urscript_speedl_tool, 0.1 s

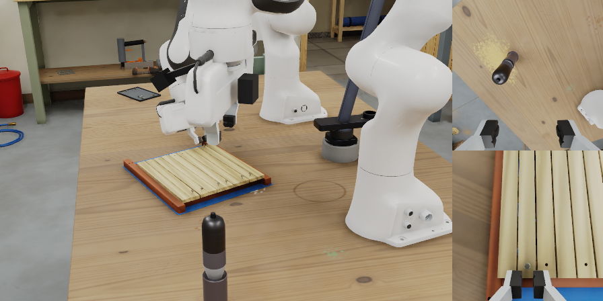R -77 573 1406, 30 83 -46, -84 0 -54, 11. L -11 296 771, 0 100 0, 31 0 95, 60. Camera 625, -1 40 92, 100 2 0

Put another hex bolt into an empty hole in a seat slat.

speedl(in_tool([-0.040, -0.010, -0.115, 0.01, -0.24, 0.25]), a=5) # right
rq_move(220) # right
speedl(in_tool([0.000, 0.000, 0.000, 0.00, 0.00, 0.00]), a=5) # left
rq_move(65) # left
